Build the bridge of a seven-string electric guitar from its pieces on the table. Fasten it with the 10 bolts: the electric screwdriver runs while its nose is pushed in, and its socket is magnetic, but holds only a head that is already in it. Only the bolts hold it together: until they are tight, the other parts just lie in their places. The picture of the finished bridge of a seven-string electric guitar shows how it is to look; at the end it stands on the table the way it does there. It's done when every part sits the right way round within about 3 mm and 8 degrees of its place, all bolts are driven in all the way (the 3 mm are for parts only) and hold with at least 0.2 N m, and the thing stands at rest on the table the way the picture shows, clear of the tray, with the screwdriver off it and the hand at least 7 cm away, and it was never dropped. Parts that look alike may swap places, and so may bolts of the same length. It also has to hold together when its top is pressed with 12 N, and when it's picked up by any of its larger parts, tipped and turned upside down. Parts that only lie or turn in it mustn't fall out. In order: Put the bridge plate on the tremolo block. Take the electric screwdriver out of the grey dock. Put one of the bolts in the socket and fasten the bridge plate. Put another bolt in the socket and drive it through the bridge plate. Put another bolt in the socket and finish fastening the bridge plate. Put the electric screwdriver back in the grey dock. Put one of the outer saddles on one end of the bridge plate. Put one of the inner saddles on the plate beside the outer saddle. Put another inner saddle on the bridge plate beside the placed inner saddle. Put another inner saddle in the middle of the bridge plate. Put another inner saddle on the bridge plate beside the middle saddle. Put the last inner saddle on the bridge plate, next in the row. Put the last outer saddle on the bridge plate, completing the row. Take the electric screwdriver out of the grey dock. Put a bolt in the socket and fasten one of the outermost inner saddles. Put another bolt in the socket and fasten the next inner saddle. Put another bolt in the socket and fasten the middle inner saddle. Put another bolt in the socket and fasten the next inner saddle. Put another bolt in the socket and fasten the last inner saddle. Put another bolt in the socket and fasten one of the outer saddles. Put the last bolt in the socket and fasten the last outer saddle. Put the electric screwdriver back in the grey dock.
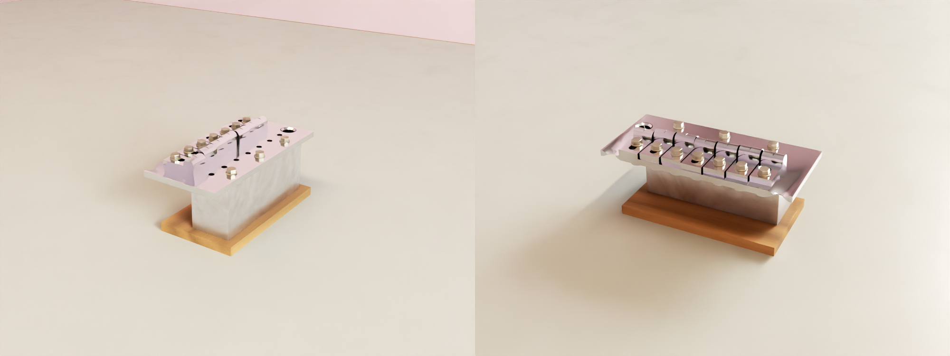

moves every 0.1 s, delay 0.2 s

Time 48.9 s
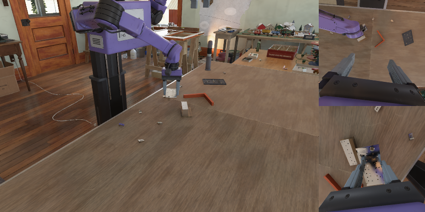C526 R515607507501600499400501505052e456513464 L546508519501600500562500578094e524461599

hold
R500499500
hold
hold
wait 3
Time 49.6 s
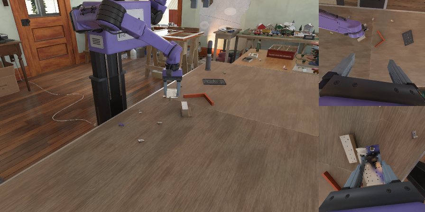C526 R515608508502600499400502503052e457514465 L546508518501600500562500578094e523460599

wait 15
R502499498
R508498494
R516498488
R526501480
R533504475e509515506
R535507471 Le500499500
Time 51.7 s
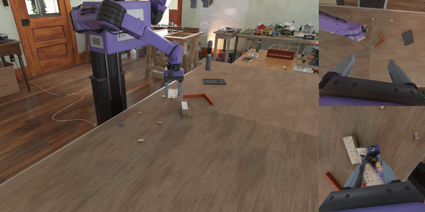C526 R519608506502600499400502503052e458515466 L546508518501600500562500578094e523460599

R531509474
R524512480499501500500
R515515488
R507515494
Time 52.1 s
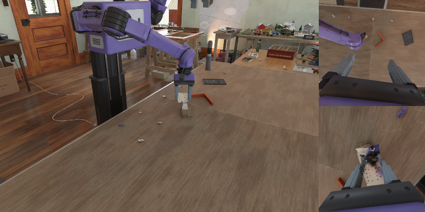C526 R530610497501600499400501503052e461520468 L546508518501600500562500578094e523460599

R502512498e501512501
hold
hold
R500499500
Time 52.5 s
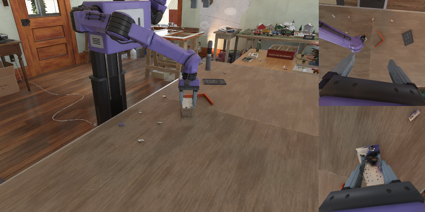C526 R534616494501600499400501504052e463525470 L546508519501600500562500578094e523461599

hold
hold
hold
hold
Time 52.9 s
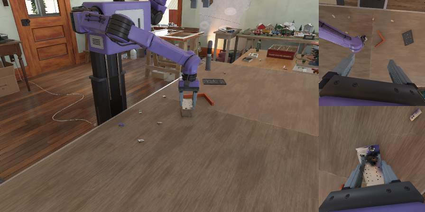C526 R534616494501600498400501504052e463525470 L546508518501600500562500578094e523461599

hold
R499500501
R499501501
R499502502
R500502502
R500502502501499500500
